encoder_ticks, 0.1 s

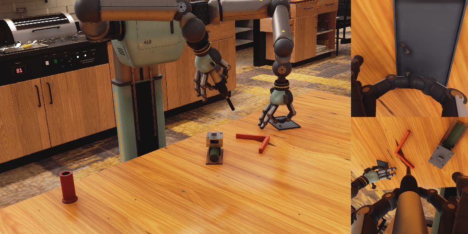R joints 109 28 -103 96 -56 32 -91, 526 17 264, -13 49 -86, -20 -86 -46, 20, tips 0 -20 144, 23 77 145, 0 18 145, -23 77 145. L joints 98 59 -124 105 -63 -3 22, 468 365 19, 0 0 -100, 38 93 0, 0, tips 0 8 129, 23 -82 143, 0 -5 129, -23 -90 139. Torso joints 698. Base. Camera 1766 -872 660, -82 47 -32, 51 86 -6
3284,2364,879,3142,1415,2414,1012,20,0,-20,144,23,77,145,0,18,145,-23,77,145,3162,2722,635,3242,1337,2014,2295,0,0,8,129,23,-82,143,0,-5,129,-23,-90,139,698,0,0,2048

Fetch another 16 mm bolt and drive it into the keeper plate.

3301,2398,866,3158,1389,2421,1004,5,0,5,133,23,77,145,0,-21,121,-23,77,145,3162,2722,635,3242,1337,2013,2296,0,0,6,126,23,-83,142,0,-2,128,-23,-91,139,699,0,0,2048
